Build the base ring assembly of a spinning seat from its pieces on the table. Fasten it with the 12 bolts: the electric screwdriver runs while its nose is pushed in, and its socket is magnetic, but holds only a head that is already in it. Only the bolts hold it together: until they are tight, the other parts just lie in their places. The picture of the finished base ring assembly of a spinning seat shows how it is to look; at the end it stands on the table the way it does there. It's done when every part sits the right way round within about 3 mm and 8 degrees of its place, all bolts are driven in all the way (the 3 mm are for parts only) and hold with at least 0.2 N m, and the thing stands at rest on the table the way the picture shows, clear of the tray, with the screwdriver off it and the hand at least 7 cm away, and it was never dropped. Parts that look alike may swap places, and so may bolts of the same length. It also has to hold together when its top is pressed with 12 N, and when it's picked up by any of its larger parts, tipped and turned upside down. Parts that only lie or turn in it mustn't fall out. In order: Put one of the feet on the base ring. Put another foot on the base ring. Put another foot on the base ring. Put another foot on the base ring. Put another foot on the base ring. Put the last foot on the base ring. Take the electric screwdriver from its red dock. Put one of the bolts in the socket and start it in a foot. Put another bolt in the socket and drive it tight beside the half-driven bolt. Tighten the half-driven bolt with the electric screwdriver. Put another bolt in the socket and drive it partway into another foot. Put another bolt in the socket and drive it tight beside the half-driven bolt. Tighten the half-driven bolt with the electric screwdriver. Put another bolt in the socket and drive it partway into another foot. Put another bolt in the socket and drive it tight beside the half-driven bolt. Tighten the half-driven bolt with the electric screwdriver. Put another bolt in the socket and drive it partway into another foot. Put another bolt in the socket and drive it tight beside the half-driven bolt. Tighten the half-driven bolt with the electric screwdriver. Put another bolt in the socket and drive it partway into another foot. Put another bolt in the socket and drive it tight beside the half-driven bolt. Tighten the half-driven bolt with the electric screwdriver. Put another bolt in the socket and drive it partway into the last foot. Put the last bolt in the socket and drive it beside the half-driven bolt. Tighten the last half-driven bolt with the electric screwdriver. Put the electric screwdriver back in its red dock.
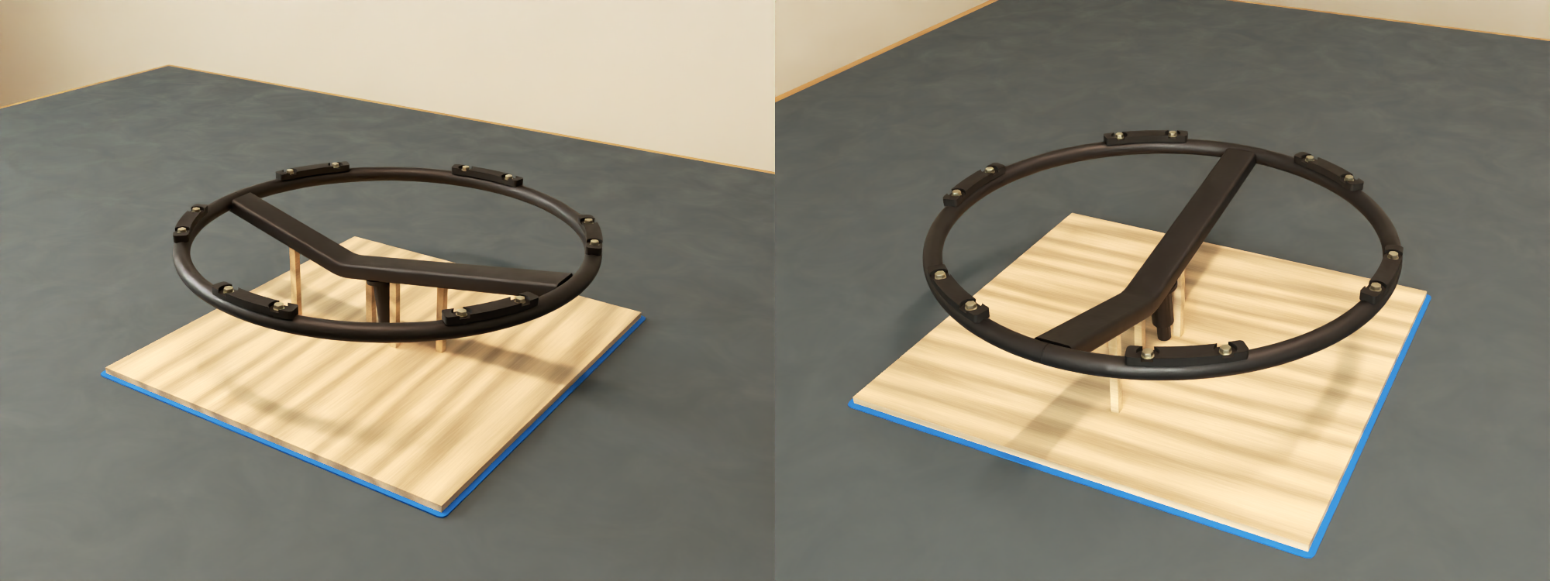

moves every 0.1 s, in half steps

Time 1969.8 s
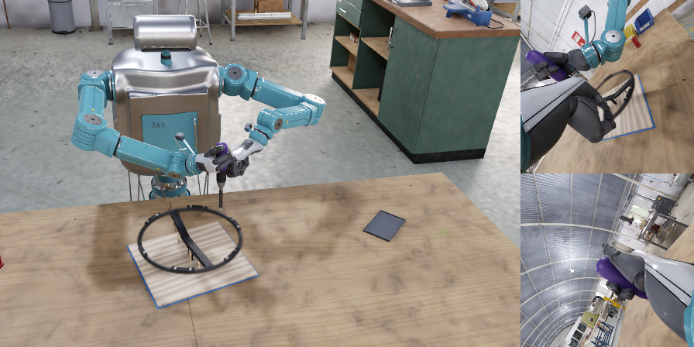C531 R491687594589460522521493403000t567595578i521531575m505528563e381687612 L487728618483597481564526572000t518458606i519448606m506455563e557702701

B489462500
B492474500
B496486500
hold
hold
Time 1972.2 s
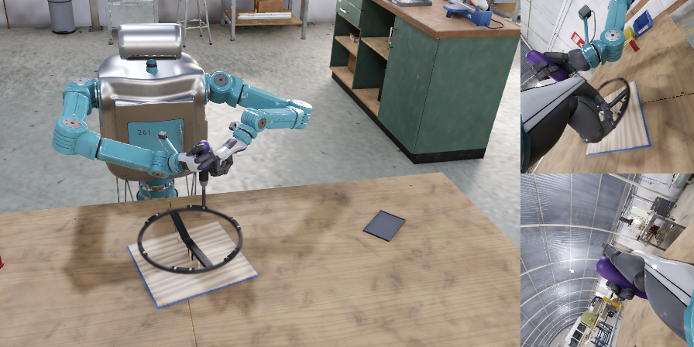C531 R481687594589460522521494403000t567595578i521531575m505528563e367691609 L477728619483597481564526573000t518458606i519448606m506455563e545707699

R500498500 L500500500e506524485
R500500500 Le505522487
L500502500
R500500500 Le501510494
hold
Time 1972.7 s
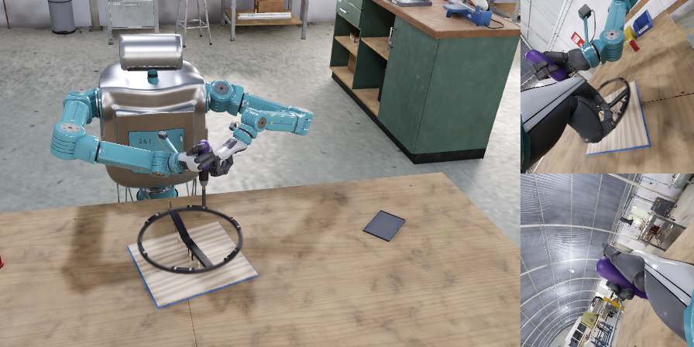C531 R481687594589460522521493403000t567595578i521531575m505528563e366693606 L477728619483597480564526573000t518458606i519448606m506455563e546712696

R500502500
hold
hold
hold
hold
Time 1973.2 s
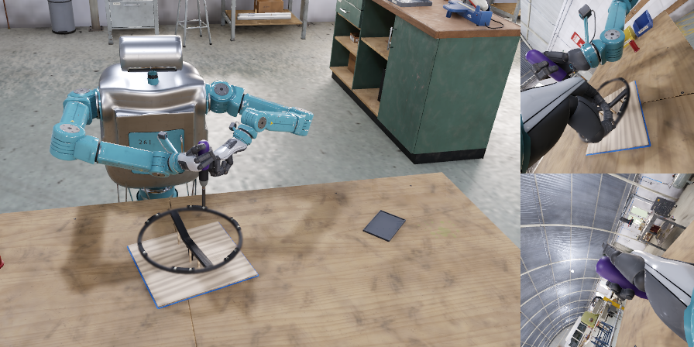C531 R481687594589460522521493403000t567595578i521531575m505528563e366694606 L477728619483597481564526573000t518458606i519448606m506455563e546712696

hold
hold
hold
hold
hold
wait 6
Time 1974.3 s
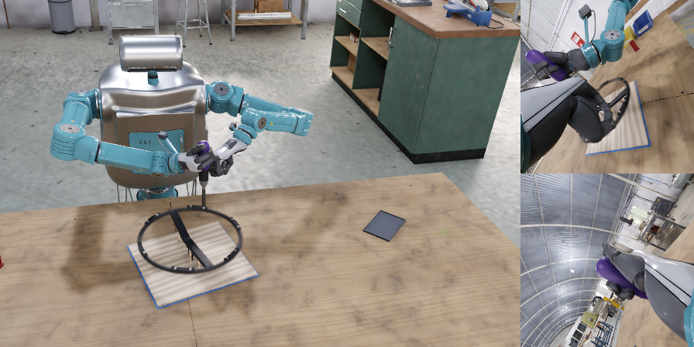C531 R481687594589460522521493403000t567595578i521531575m505528563e366694606 L477729619483597481564526573000t518458606i519448606m506455563e546712696

hold
hold
hold
hold
hold
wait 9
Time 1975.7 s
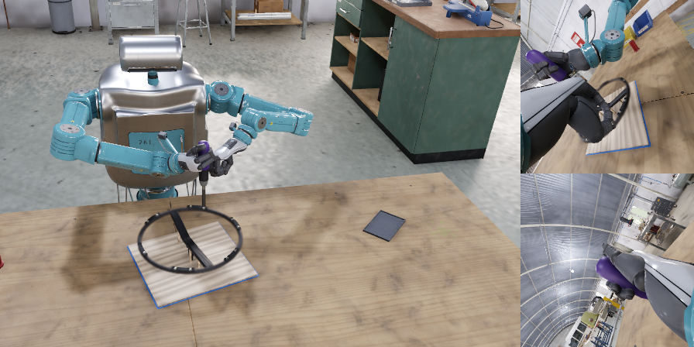C531 R481687594589460522521493403000t567595578i521531575m505528563e366694606 L477729619483597481564526573000t518458606i519448606m506455563e546712696

hold
hold
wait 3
Lt501495498i501504499
R501494498 L499498493502496501500t501489493i502510494m500500502
R499488497 L501496482501492503500t502485490i503513491
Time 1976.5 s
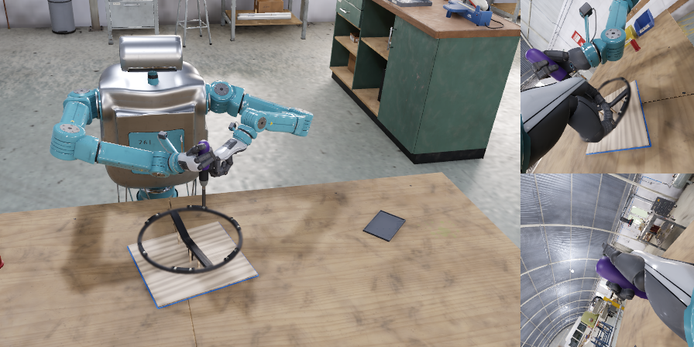C531 R481687594589460522521493403000t567595578i521531575m505528563e366694606 L477728618483597481562526574000t518457606i520448607m506455564e546712695

R491480488500502500500 L498496465502486505500t501489493i501509494m500501503
R479474475503504499500 L498494449502480508500t500500498i500500499m500501505
R461476454504506497500 L495494434504474509500t499508501i499493501m500500506
R446482439505508496500e456496497 L494494424506468510500t499510502i498491501m500500506
R434492428502512496500 L488496416505466512500t499508501i498493501m500500505
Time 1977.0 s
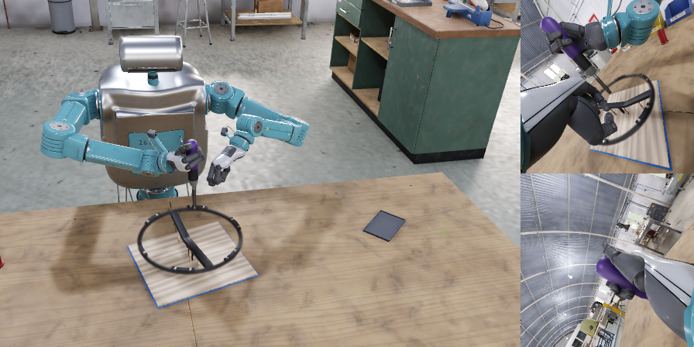C531 R472682583589457516516496401000t567595578i521531575m505528563e359692605 L476727601479596481542527587001t518465607i519441607m506456572e542716683

R426496426501514498500e444500502 L489498412501464510500t500504500
R419500427500514500500 L483500409500464509500m500500502
R416508432499514502500e442502507 L478504411497464510500
R416518432498516504500 L473510411493466508500
R418520437495516504500e447506510 L469514410490466506500
